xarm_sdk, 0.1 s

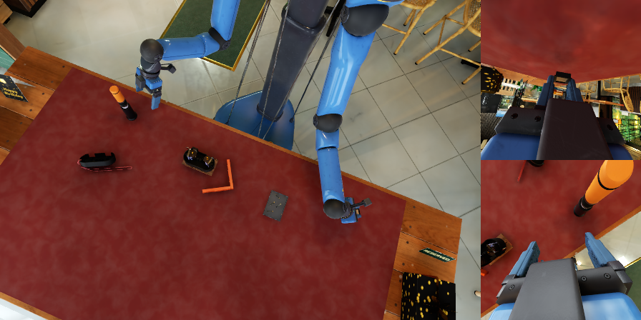R 506 -311 178, 36 -8 -93, -21 -98 0, 92. L 339 641 58, -45 54 -71, -77 -64 -1, 27. Base. Camera 784 273 1154, -29 -13 -95, -59 80 7
right.set_servo_cartesian([505.7, -311.1, 178.0, 179.9, -21.6, -12.0])
right.set_gripper_position(836)
left.set_servo_cartesian([339.2, 641.0, 57.7, -179.5, 44.9, -49.8])
left.set_gripper_position(248)
base.move(0.0, 0.0, 0.0)

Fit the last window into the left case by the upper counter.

right.set_servo_cartesian([505.8, -311.2, 177.9, 179.9, -21.6, -12.0])
left.set_servo_cartesian([339.1, 641.3, 59.7, -179.6, 45.0, -49.8])
left.set_gripper_position(0)
base.move(0.1, -0.1, 0.0)
